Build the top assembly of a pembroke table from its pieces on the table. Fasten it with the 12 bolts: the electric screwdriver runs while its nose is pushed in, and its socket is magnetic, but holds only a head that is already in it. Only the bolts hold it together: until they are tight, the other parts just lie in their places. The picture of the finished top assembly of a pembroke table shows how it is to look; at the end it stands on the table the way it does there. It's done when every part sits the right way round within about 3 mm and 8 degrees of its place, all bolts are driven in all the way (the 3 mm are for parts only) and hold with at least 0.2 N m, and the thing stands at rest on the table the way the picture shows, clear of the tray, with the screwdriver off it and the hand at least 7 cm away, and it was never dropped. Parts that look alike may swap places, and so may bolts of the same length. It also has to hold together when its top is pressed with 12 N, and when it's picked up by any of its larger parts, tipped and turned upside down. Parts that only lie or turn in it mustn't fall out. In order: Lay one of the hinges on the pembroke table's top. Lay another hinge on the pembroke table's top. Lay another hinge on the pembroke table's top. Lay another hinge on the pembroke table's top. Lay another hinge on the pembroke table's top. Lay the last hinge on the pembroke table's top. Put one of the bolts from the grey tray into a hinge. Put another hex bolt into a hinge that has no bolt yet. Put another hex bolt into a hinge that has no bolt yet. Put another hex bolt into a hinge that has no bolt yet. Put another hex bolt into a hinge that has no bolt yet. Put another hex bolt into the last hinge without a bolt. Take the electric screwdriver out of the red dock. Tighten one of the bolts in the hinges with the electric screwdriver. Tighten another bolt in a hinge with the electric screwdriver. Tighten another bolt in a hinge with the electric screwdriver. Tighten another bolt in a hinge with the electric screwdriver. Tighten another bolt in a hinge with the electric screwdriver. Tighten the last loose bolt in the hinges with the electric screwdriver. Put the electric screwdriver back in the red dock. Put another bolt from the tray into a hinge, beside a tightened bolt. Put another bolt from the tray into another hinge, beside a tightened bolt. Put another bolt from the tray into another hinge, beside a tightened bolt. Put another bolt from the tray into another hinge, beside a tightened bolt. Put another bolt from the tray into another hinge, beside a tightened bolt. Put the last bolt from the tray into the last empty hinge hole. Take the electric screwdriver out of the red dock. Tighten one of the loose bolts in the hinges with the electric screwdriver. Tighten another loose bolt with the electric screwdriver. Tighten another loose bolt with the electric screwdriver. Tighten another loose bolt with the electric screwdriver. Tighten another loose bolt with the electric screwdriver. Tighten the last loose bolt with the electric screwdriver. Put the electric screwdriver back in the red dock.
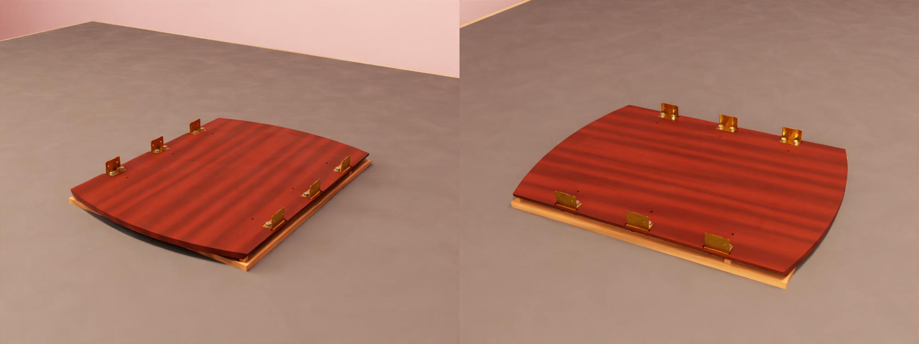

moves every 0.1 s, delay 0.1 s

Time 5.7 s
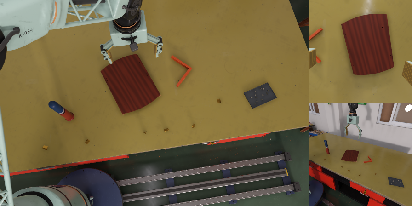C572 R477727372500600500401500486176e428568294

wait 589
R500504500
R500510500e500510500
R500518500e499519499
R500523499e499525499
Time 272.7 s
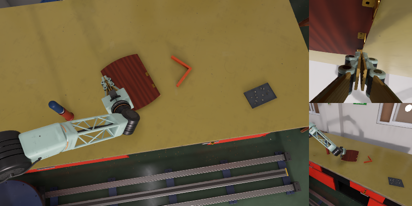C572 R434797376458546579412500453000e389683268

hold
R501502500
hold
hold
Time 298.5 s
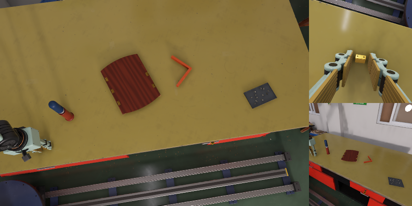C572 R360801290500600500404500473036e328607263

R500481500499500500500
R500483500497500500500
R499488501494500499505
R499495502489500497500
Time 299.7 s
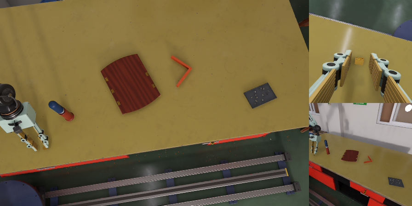C572 R359793293512588453404500473041e316614285

R499502503481499494500
R498502503480500494500
R499503503480500494500
R499503503481499494500
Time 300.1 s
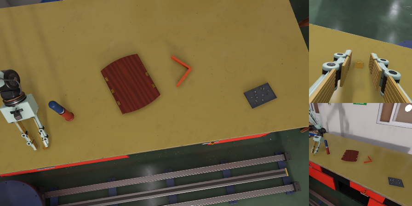C572 R359794295518572432403500474041e315627302

R499503502483499495500
R498503501487499496500
R499505500491500497500
R500509498
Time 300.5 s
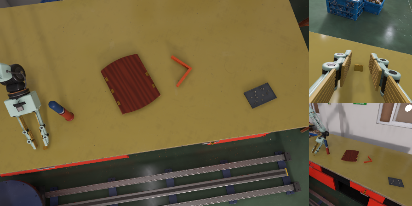C572 R358794295522555420404500473041e314641315

R502513497
R502513495
R501512496
R500508497
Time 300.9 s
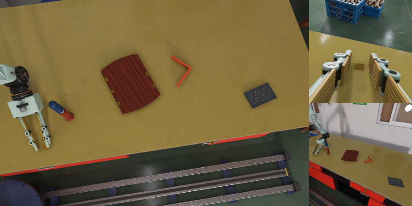C572 R359799294523553418404500474041e316647319

R500503499
hold
R500500500500500500500
hold
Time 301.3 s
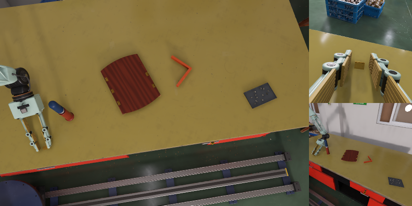C572 R359801294523553418404500473041e317648319

hold
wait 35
R500501500500500500495
R500502500500500501500
R501503499500500501460
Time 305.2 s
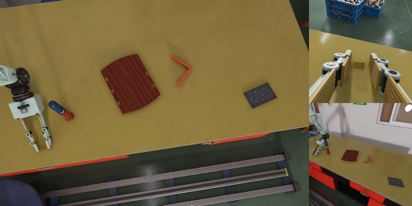C572 R359801294523553418404500473041e317649320

R501502499
hold
R500501500
hold
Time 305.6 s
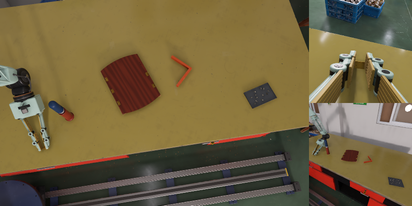C572 R359802293522553418404499473021e317649320

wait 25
R500500500
R500497500
R500493500
R500488501
R500485504502500501500
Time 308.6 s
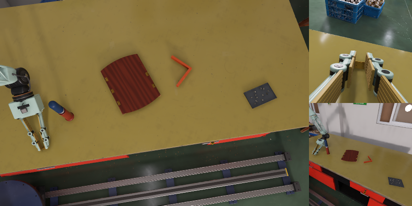C572 R359800293522553418404499473021e317648319

R500485509505499504500
R501486515508498506500
R501486521512497508500
R501484525514497510500
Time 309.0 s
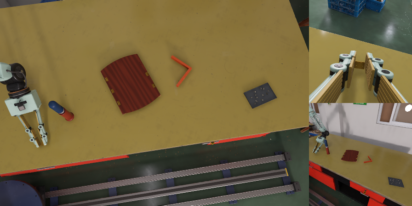C572 R359794298521561423404496471021e315640314

R502482526516496511500
R502482527517497511500
R501482527517497511500
R501484527517496511500
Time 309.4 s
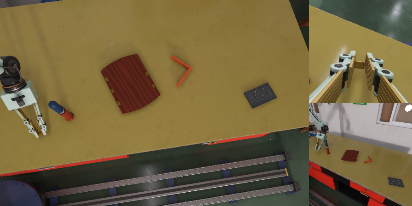C572 R360786309515578439407489464021e313626302

R501485526516496511500
R501485527517497511500
R501484527517497512500
R501484527517496512500
